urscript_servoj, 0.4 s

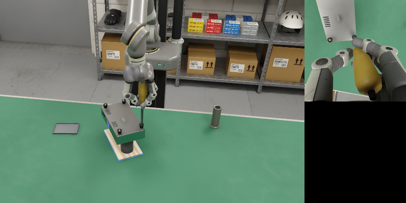R joints 2 29 7 81 -24 87 -135, 645 52 285, -6 7 -100, -40 91 9, 21, tips 0 -15 176, 30 1 172, 0 29 179, -30 1 173. Torso joints 713. Base. Camera 1739 199 1031, -82 -8 -56, -11 99 3
servoj([0.0322, 0.5043, 0.1221, 1.4206, -0.4227, 1.5193, -2.3532])
rq_move(220)
set_thumb([0.000, -0.015, 0.176])
set_index([0.030, 0.001, 0.172])
set_middle([0.000, 0.029, 0.179])
set_ring([-0.030, 0.001, 0.173])
set_torso([0.713])
set_base([0.000, 0.000, 0.0000])

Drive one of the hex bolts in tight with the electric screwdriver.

servoj([0.0331, 0.5082, 0.1225, 1.4270, -0.4192, 1.5085, -2.3502])
rq_move(245)
set_thumb([0.000, 0.004, 0.167])
set_index([0.030, 0.002, 0.172])
set_middle([0.000, -0.006, 0.165])
set_base([0.000, 0.000, 0.0001])
